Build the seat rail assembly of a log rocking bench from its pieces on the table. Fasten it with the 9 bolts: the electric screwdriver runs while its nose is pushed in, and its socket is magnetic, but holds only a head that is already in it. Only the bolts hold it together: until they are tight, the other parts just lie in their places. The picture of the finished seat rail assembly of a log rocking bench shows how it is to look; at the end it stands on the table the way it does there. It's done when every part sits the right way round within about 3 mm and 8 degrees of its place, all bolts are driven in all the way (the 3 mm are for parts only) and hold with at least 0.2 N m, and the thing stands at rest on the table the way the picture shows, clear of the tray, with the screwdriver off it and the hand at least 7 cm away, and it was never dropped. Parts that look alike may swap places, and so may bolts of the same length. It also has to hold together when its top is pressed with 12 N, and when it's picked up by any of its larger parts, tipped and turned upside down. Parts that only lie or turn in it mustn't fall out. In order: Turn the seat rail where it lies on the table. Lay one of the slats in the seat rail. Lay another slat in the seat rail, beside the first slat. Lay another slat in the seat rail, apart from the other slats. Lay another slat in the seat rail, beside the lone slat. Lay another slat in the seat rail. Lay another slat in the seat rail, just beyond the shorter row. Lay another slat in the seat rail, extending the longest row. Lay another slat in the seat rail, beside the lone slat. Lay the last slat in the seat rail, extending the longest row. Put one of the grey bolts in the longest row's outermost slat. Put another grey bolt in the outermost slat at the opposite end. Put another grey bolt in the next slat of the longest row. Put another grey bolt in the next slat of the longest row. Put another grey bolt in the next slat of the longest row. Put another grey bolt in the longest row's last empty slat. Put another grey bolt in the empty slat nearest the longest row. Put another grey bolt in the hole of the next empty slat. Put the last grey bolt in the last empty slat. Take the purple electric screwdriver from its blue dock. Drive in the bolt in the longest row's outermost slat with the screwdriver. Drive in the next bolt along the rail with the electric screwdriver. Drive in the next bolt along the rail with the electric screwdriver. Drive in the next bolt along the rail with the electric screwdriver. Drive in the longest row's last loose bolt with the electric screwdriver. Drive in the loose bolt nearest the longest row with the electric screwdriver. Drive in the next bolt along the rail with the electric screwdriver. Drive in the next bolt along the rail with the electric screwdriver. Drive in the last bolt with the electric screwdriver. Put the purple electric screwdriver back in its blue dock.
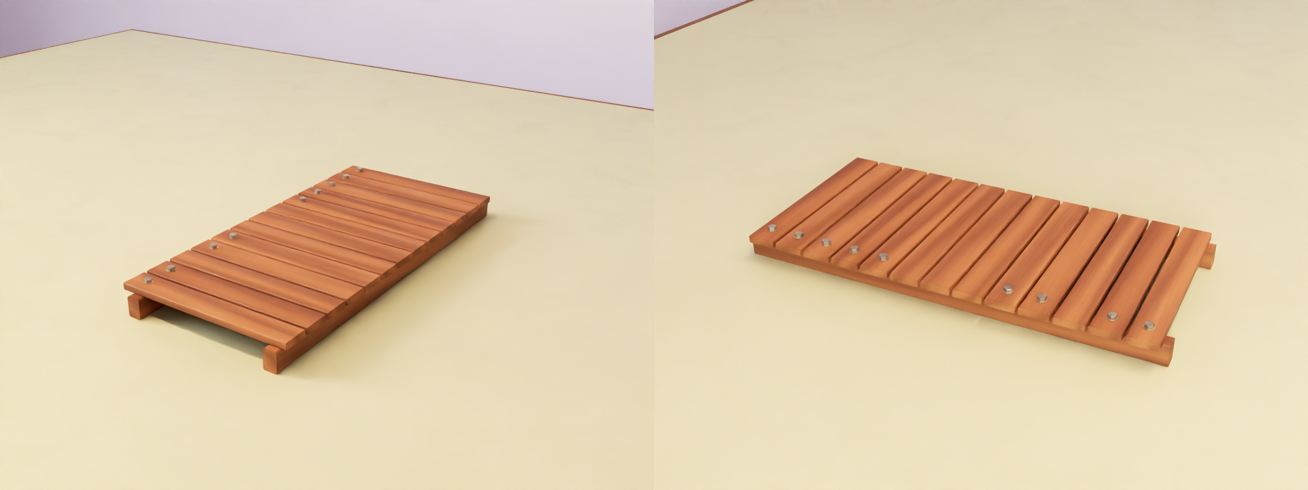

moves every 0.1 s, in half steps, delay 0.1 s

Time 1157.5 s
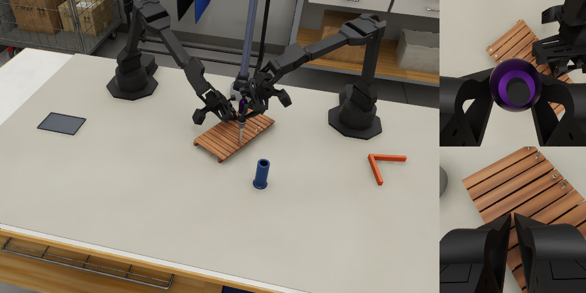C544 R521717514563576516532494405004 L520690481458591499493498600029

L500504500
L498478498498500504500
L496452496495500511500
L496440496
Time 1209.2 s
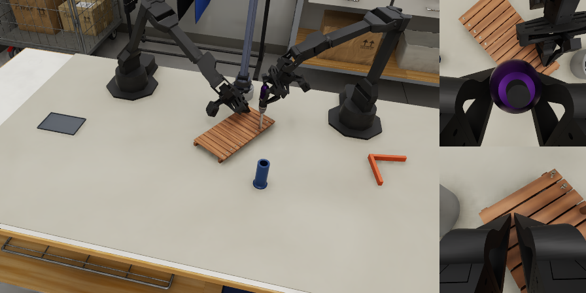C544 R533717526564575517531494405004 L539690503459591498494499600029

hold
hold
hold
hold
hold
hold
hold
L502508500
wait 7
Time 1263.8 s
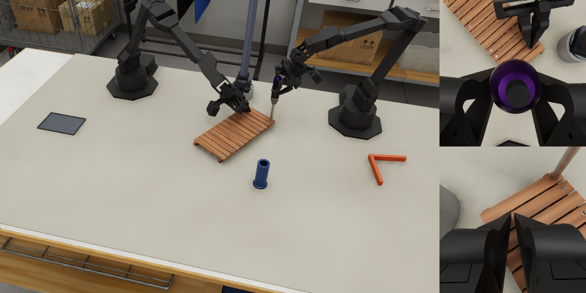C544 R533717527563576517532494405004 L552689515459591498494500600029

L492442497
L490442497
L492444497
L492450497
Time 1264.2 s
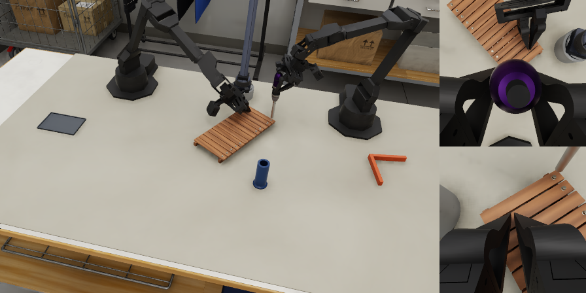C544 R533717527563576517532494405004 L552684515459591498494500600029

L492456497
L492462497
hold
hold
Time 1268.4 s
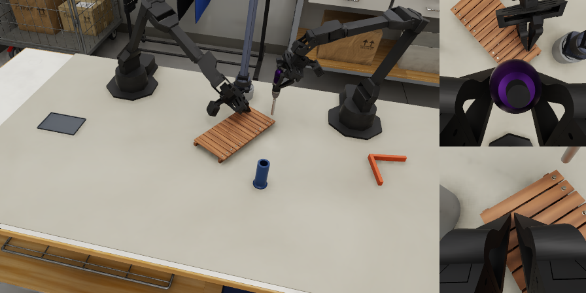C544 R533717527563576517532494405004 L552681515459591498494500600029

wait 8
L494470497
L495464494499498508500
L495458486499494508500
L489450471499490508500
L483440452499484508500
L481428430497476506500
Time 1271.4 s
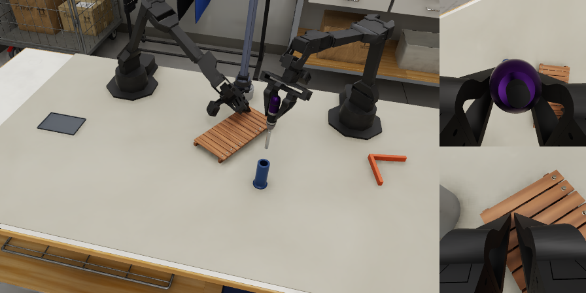C544 R533717527563576517532494405004 L537663443474590466421500562029

L492488463
L494482479
hold
hold
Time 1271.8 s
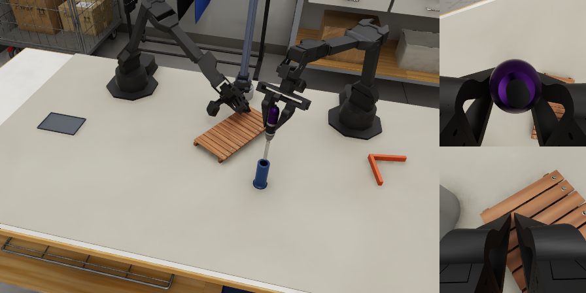C544 R533717527563576517532494405004 L537665438476590464418500557029

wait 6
R490522497
R497492494498500500500 L497480494
R509454491495500492536 L500488498494500505500
R511432491495500490500 L498502498
R509416493 L498518500496500502500
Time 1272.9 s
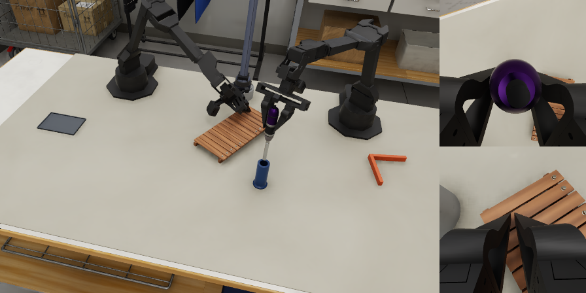C544 R533717527563576517532494405014 L536666438475590464418500557029

R496406496 L496530502496500502500
R476408504497500492500 L494544503
R451416515 L494554501
R430424523 L494558499
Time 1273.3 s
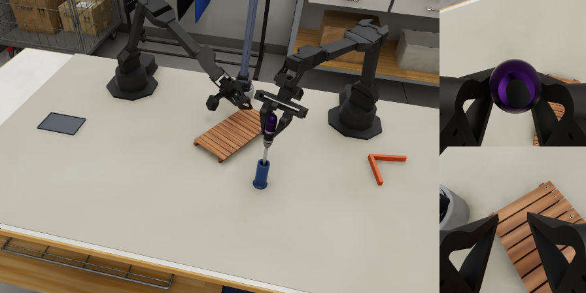C544 R531708528564575517532494405040 L536674438476590464417501556029

R413430531 L494560497
R401436534 L494558499
R393446537 L496548498
R391454537498500496500 L496534500
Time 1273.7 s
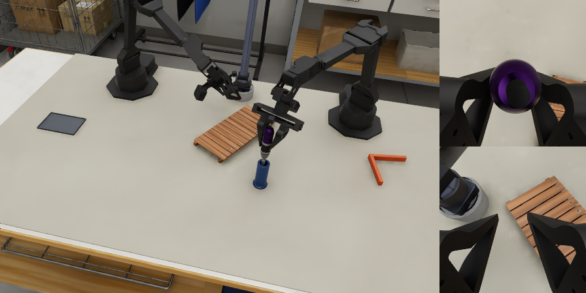C544 R517701533564575517532494406040 L536686438476590464417500556029

R397466537 L496520500
R407478534 L496508500496502502527
R426486528
R448490520
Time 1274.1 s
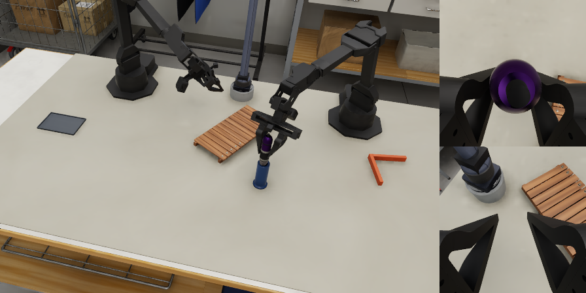C544 R501698539564575517533493406040 L536691438476590463418501557036

R471490511
hold
hold
hold
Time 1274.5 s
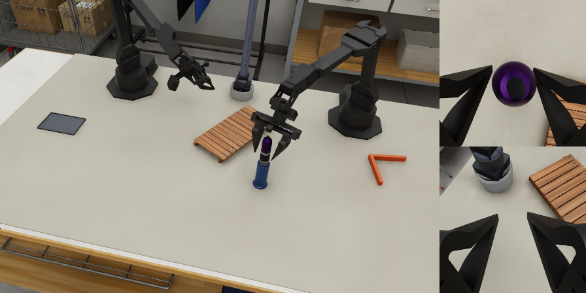C544 R496699541563575517533494406040 L536691438476590463418501557056

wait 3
L498478504496500504500
L503466510495500507500
L510460521
L517452532
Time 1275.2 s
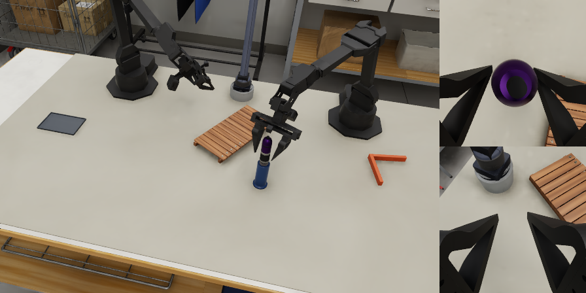C544 R495699541563575517533494406040 L536692439476590464417501556056

L527450545
L532452555
L536452557
L536452555496500504500
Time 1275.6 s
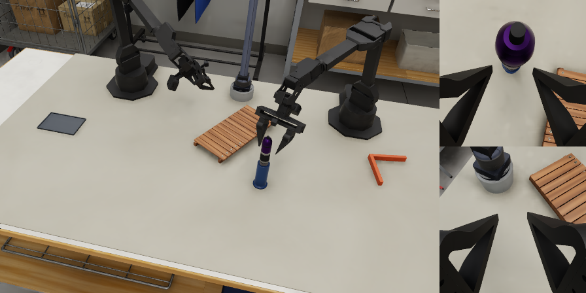C544 R495699541563575517533494406040 L541689446475590463417500556056

L531456545
L526460534
L516466520
L509472511
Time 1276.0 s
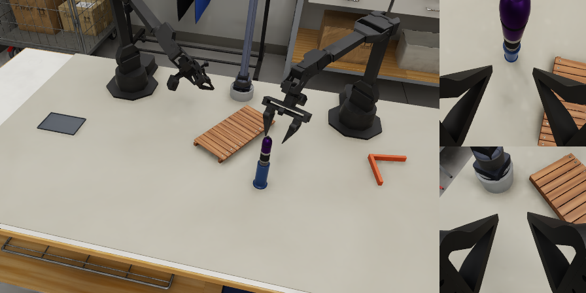C544 R495699541563575517533494406040 L546686453476590463417500556056

hold
hold
hold
hold
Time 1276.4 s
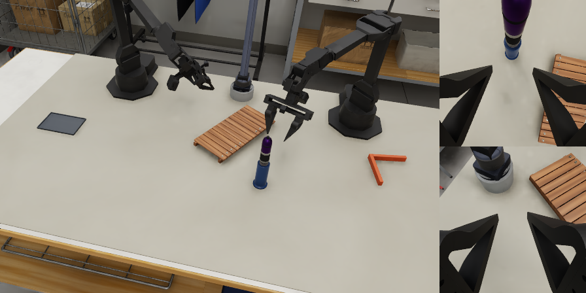C544 R495699541563575517533494406040 L546685453476590463417501556056

hold
L500474502
hold
hold
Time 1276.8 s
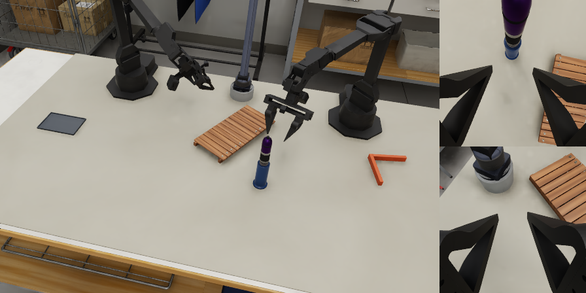C544 R495699541563575517533494406040 L546685453476590463417501556056

hold
hold
hold
hold
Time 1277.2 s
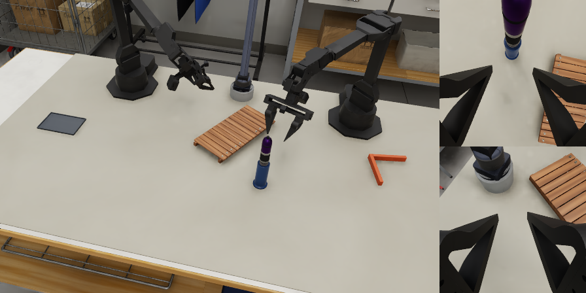C544 R495699541563575517533494406040 L546685453476590463417501556056

done
